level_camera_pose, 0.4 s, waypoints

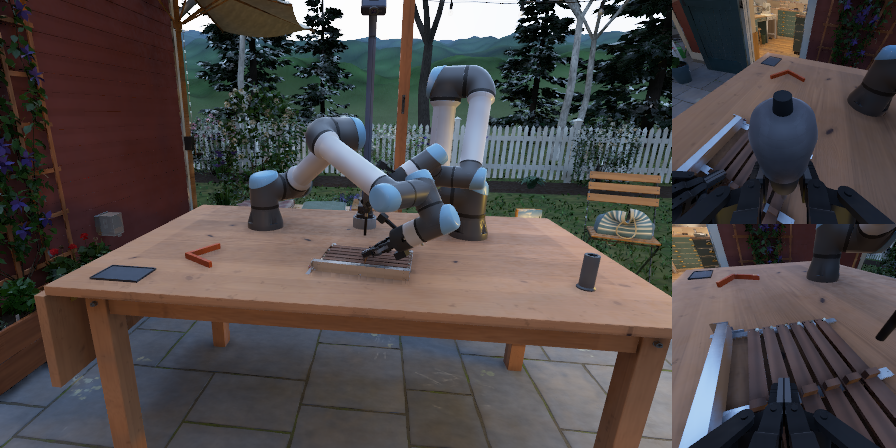R 109 424 1117, -75 53 41, 48 0 88, 0. L 115 285 1247, -82 56 -12, -19 -7 98, 29. Camera 470, 0 28 96, 100 -1 0
R527606529425553541548500588000 L529571562418556488481493598029

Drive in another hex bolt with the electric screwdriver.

R527607530426553541549500587000 L515572566424550458445485582000
